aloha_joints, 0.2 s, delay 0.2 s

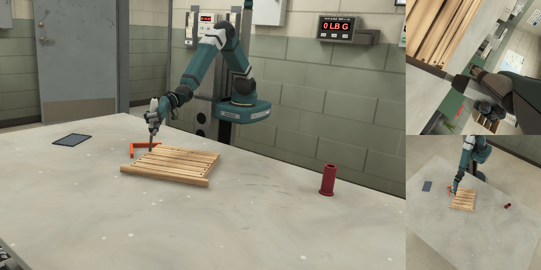R joints 89 36 103 -35 -80, 42 -709 158, -58 -76 -30, 80 -60 -2, 0, tips 65 96 79, 21 32 68, 4 33 59. Torso joints 508. Base. Camera 977 -1580 501, -57 77 -29, 79 60 6
[1.554, 0.631, 1.804, -0.615, -1.404, 0.00, 0.065, 0.096, 0.079, 0.021, 0.032, 0.068, 0.004, 0.033, 0.059, 0.508, 0.000, 0.000, 0.000]

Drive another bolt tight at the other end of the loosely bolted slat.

[1.493, 0.655, 1.713, -0.418, -1.661, 0.00, 0.064, 0.095, 0.079, 0.022, 0.034, 0.063, 0.005, 0.038, 0.054, 0.508, 0.000, 0.000, 0.000]
